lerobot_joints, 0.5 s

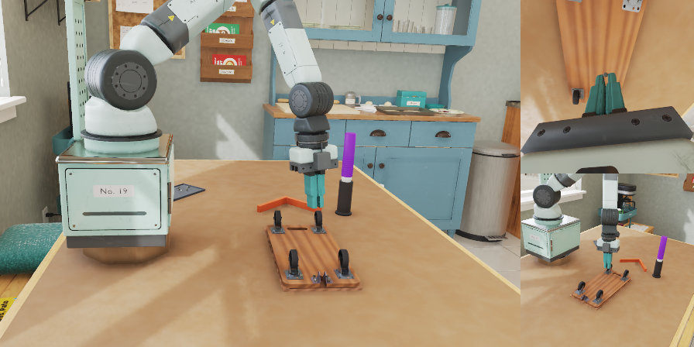R joints -27 45 -37 123 59 23 19, 414 -70 129, 9 -9 -99, 96 28 6, 6. Camera 144 -1026 453, 14 95 -26, 99 -14 4
{"j1.pos": -27.0, "j2.pos": 44.7, "j3.pos": -36.7, "j4.pos": 123.3, "j5.pos": 58.6, "j6.pos": 23.2, "j7.pos": 18.9, "grip.pos": 6}

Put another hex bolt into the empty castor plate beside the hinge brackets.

{"j1.pos": -7.9, "j2.pos": 54.3, "j3.pos": -37.3, "j4.pos": 110.4, "j5.pos": 59.3, "j6.pos": 36.2, "j7.pos": 22.8, "grip.pos": 0}
